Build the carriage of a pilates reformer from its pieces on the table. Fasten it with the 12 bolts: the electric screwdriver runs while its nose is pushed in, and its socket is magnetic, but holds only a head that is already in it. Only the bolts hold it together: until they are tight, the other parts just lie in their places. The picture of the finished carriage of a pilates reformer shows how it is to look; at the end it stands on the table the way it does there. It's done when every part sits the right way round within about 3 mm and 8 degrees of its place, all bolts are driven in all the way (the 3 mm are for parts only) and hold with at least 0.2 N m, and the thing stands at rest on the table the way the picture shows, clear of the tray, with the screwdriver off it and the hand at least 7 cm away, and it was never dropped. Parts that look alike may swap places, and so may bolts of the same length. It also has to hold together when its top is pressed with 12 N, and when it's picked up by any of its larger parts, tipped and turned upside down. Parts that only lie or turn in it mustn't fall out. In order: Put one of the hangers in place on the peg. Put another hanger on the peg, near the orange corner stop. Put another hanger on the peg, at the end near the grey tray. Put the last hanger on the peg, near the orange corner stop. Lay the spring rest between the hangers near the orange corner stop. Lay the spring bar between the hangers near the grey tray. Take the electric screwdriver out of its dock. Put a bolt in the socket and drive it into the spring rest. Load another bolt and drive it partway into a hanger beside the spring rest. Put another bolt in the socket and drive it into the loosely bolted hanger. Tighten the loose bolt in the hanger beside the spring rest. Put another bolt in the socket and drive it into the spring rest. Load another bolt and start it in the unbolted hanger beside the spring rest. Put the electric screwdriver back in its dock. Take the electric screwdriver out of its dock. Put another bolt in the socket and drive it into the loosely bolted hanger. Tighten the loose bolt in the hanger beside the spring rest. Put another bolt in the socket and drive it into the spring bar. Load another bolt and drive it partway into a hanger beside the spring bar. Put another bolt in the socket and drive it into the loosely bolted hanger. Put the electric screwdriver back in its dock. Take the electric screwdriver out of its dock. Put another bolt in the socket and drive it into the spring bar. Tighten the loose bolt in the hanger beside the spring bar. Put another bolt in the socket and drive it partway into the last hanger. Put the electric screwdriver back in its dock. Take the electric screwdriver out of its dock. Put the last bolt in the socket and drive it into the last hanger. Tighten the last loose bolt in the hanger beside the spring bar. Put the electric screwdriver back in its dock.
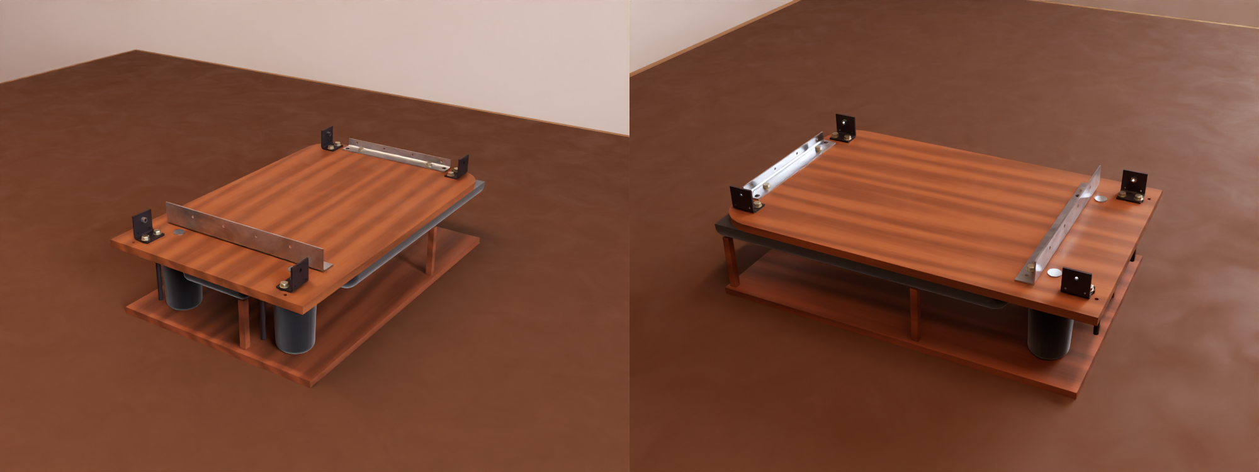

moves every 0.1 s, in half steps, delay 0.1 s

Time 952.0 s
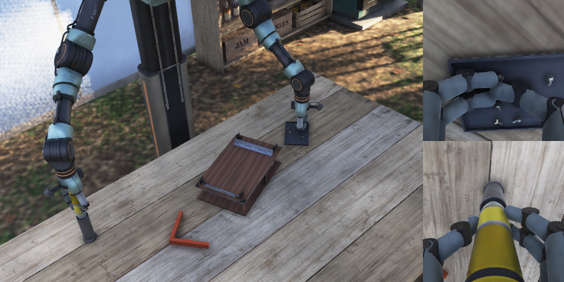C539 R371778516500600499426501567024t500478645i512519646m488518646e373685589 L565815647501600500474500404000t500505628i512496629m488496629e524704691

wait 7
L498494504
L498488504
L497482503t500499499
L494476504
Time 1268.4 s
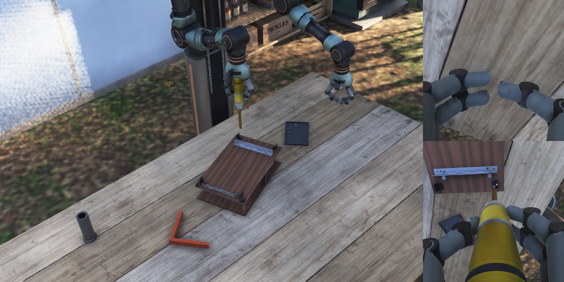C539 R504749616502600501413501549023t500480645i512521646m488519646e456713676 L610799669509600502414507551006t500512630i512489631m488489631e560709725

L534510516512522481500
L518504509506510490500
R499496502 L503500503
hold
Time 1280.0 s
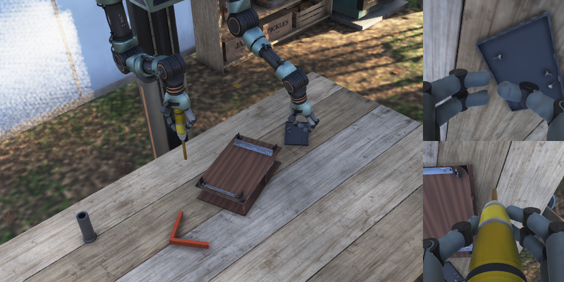C539 R453749575502600501413501549023t500480645i512521646m488519646e406713636 L565802630518598505419512558006t500512630i512489631m488489631e511709682

L500544500492488499500
L502544501492488499500
L501534503494490500500
L499524502
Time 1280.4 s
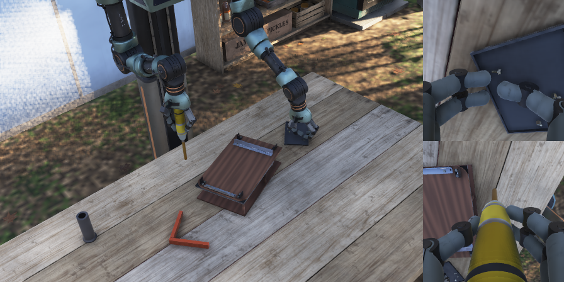C539 R453749575501600501413501549023t500480645i512521646m488519646e406713636 L566811629518598502415515550006t500512630i512489631m488489631e516706678

L497516501498498499500
L497510501t500495500i500505500m500505500
hold
Lt500496501i500505500m500505500
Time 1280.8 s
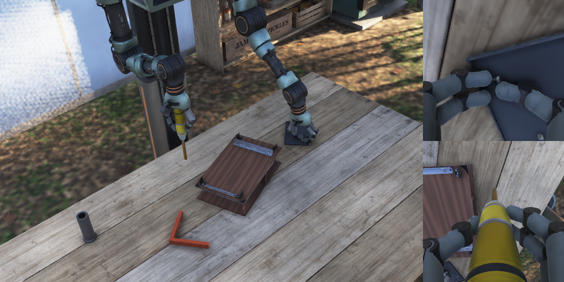C539 R453749575502600501413501549023t500480645i512521646m488519646e406713636 L565814629519598501414516549000t500508629i512492630m488492631e518705675

Lt500497501i500504500m500504500
Lt500500499i500501500m500501499
Lt500498498i500503499m500503498
Lt500496497i500504498m500504497
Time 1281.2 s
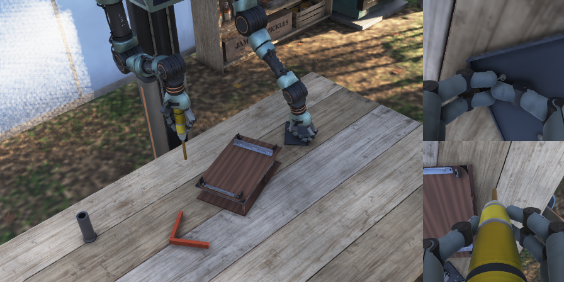C539 R453749575501600501413501549023t500480645i512521646m488519646e406713636 L566814629519598501414516549000t500506628i512495630m488495630e518705675

Lt500496498m500504498
hold
hold
hold
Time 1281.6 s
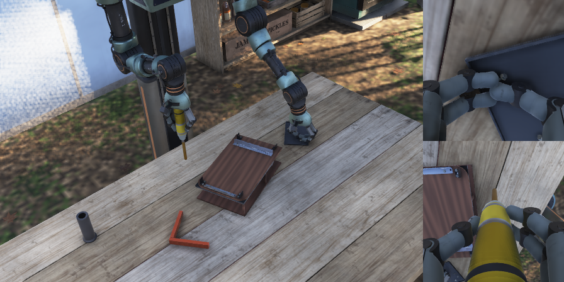C539 R453749575502600501413501549023t500480645i512521646m488519646e406713636 L566814629518598501414516549000t500505627i512497629m488497629e518705675

hold
hold
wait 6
Lt500498499m500502499
L499492502i500502500
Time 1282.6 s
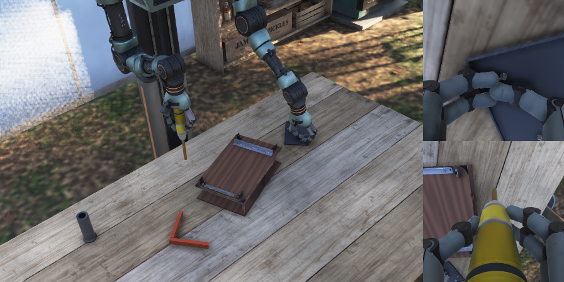C539 R453749575502600501413501549023t500480645i512521646m488519646e406713636 L566814629518598501414516549000t500505627i512497629m488497629e518705675

L499484502t500499500i500501500m500501500
L500478504
L501474509
L502474510
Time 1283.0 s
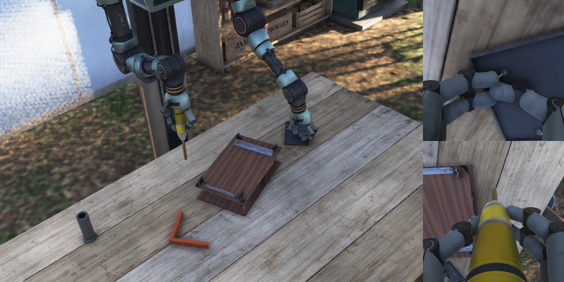C539 R453749575501600501413501549023t500480645i512521646m488519646e406713636 L566812629518598501414516549000t500505628i512497630m488496630e516706678

L501478507
L501488503
hold
hold
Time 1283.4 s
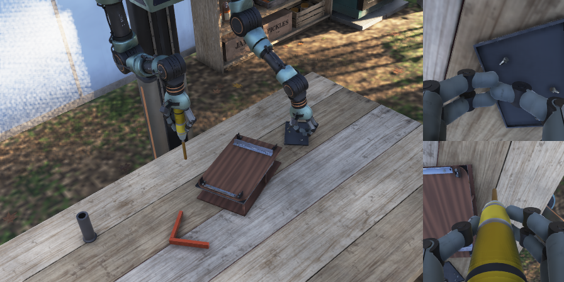C539 R453749575501600501413501549023t500480645i512521646m488519646e406713636 L566808631519598501414516549000t500505628i512497630m488496630e513708682

hold
hold
hold
hold
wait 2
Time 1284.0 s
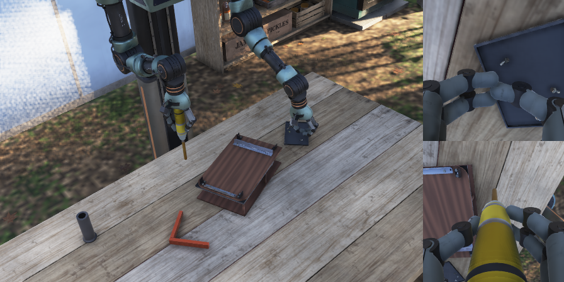C539 R453749575501600501413501549023t500480645i512521646m488519646e406713636 L566808631519598501414516549000t500505628i512497630m488496630e513708682

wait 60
L497500501
L492508499495494507500t500501500i500499500m500499500
L484518496491486511500t500503501i500496501m500496501
L486522497494488510500t500506501i500493501m500493501
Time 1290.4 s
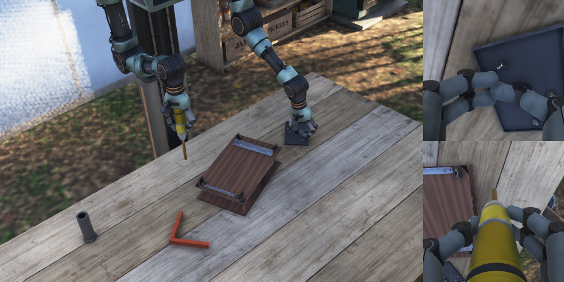C539 R453749575502600501413501549023t500480645i512521646m488519646e406713636 L564810630514599499411513544000t500507628i512495630m488495630e515707681

L492518499498494506500
L497514501499496502500
L499512502t500495500i500505500m500505500
Li500505500m500505500
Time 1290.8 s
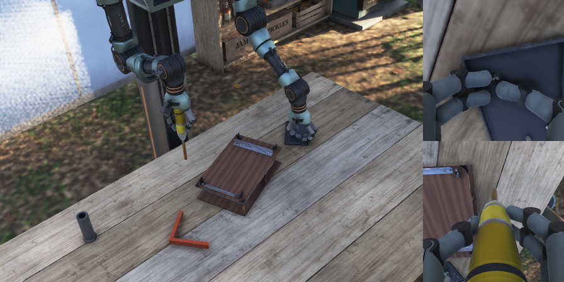C539 R453749575502600501413501549023t500480645i512521646m488519646e406713636 L564814629512599498410511541002t500510629i512491631m488491631e518705677

Li500505500m500505500
Lt500501500i500501499m500501499
Lt500499499i500502499m500502498
Lt500497498i500503498m500503498
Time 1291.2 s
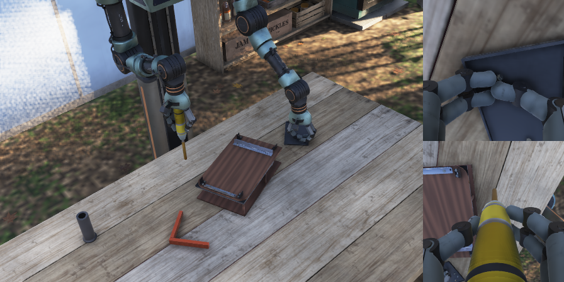C539 R453749575502600501413501549023t500480645i512521646m488519646e406713636 L564814629512599498410511541000t500506628i512494630m488495630e519705677

Lt500496498m500503498
Lt500497499
Lt500499500i500501500m500501500
L497498501
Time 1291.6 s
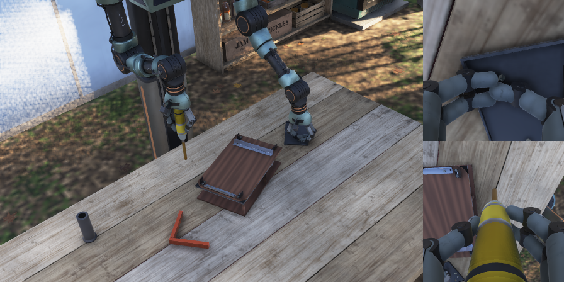C539 R453749575502600501413501549023t500480645i512521646m488519646e406713636 L564814630512599498410511541000t500505628i512496629m488496630e519705677

hold
Lm500502499
hold
L499496502
L499492502
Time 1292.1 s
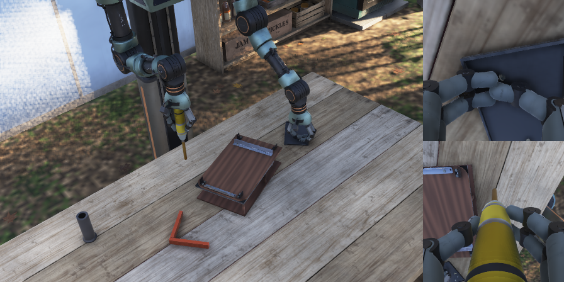C539 R453749575502600501413501549023t500480645i512521646m488519646e406713636 L564814629512599498410511541000t500505628i512496630m488496630e518705677

L499484502
L500478506i500502499
L501474509
L502474510
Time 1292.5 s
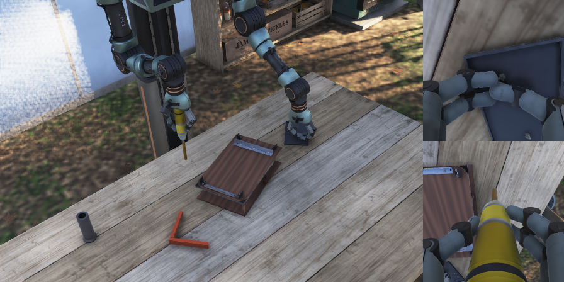C539 R453749575501600501413501549023t500480645i512521646m488519646e406713636 L564811630511599498410511541000t500505628i512496630m488496630e515707682

L502480505
L501488503
hold
L499498502
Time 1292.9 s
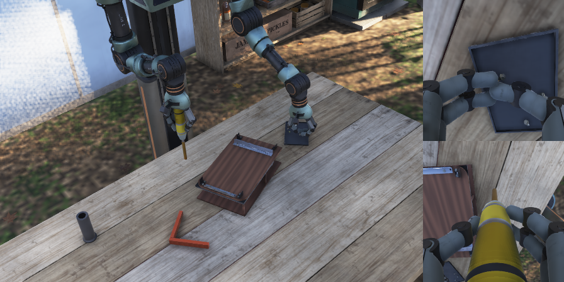C539 R453749575501600501413501549023t500480645i512521646m488519646e406713636 L564808631512599498410511541000t500505628i512496630m488496630e514708684

hold
L499498502
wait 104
R501494503501498498500 L496496500497498501500
R511488505504492495500 L483488495495492507500
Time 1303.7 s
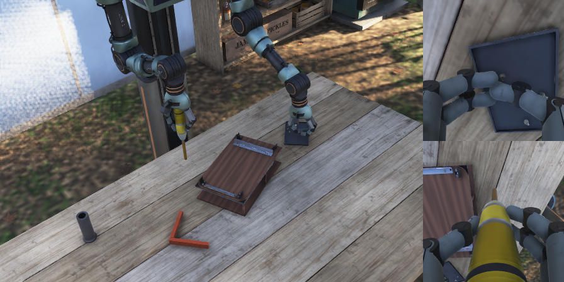C539 R453749575502600501413501549023t500480645i512521646m488519646e406713636 L564808631511599498409511541000t500505628i512496630m488496630e514708684

R525486508507482488500 L469478487492486514500
R542494513514470477500 L452470474486478524500
R558502517519462469500 L436462467481472531500
R567504521521460465500 L428454464482472534500
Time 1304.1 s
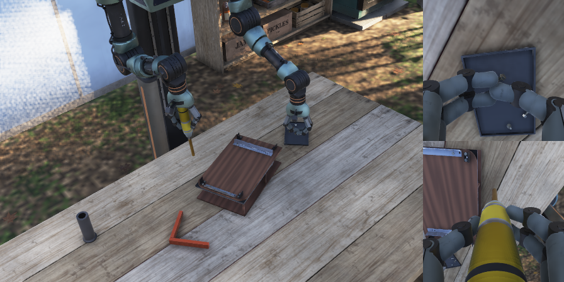C539 R461748578513599511406509534023t500480645i512521646m488519646e407713631 L556803626498600490404501528000t500505628i512496630m488496630e511710687

R573504523521462459500 L424448464483476536500
R574502526521464455500 L426442465482478538500
R573500528520466452500 L429442468483482536500
R574496526520470447500 L433444474484486534500
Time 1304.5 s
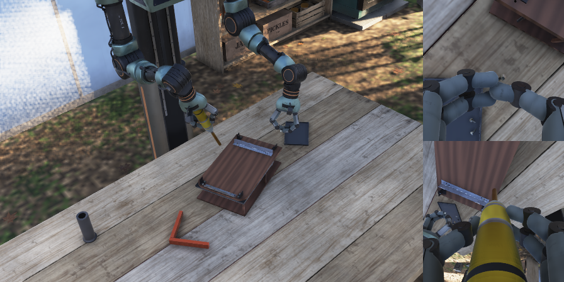C539 R478749583536588532407535510023t500480645i512521646m488519646e408713624 L539791618475594475403478511000t500505628i512496630m488496630e506711692

R573496523520476446500 L440448477484488533500
R568504524518484447500 L455462484489492526500
R560512523515490454500 L472478490493496517500
R544520518510496472500 L486488497496498509500
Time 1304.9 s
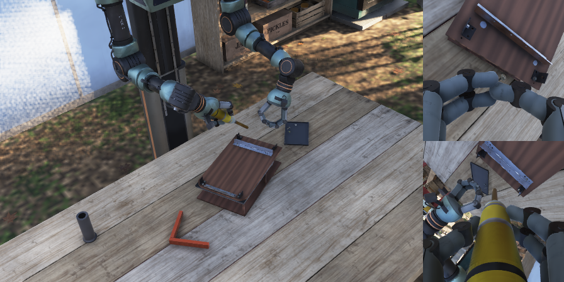C539 R493749588558564550425566503023t500480645i512521646m488519646e410712621 L528782614459584465409459507000t500505628i512496630m488496630e503712694

R527520513503500486500
R511510509
hold
hold
